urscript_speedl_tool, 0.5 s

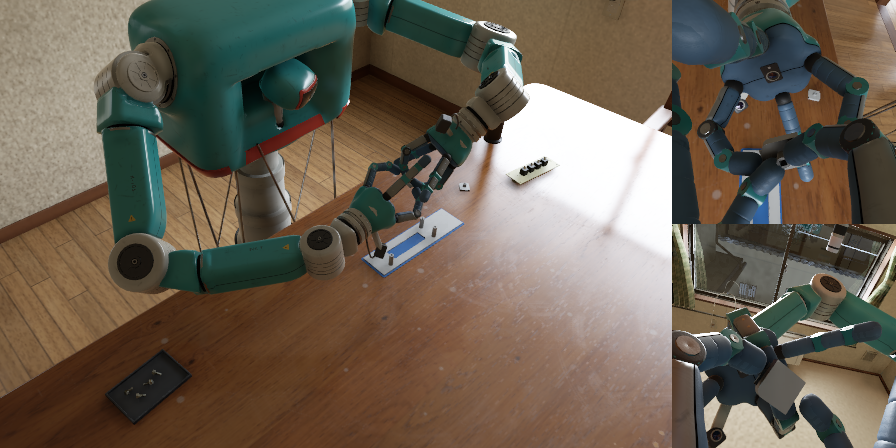R 132 606 783, 70 -17 69, -67 -49 56, 34, tips 0 -24 111, 97 0 108, 0 24 111, -93 0 111. L 129 606 776, -72 62 -31, -68 -72 13, 5, tips 0 9 111, 88 0 115, 0 -9 111, -89 0 114. Base. Camera 816, 0 67 74, 100 -1 0

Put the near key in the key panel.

speedl(in_tool([0.000, -0.001, -0.020, 0.00, 0.00, 0.00]), a=5) # right
rq_move(185) # right
set_thumb([0.000, 0.000, 0.000]) # right
set_index([0.000, 0.000, 0.000]) # right
set_middle([0.000, 0.000, 0.000]) # right
set_ring([0.000, 0.000, 0.000]) # right
speedl(in_tool([-0.006, -0.010, -0.019, 0.03, -0.02, 0.02]), a=5) # left
rq_move(252) # left
set_thumb([0.000, 0.000, 0.000]) # left
set_index([0.000, 0.000, 0.000]) # left
set_middle([0.000, 0.000, 0.000]) # left
set_ring([0.000, 0.000, 0.000]) # left
set_base([0.000, 0.000, 0.000])
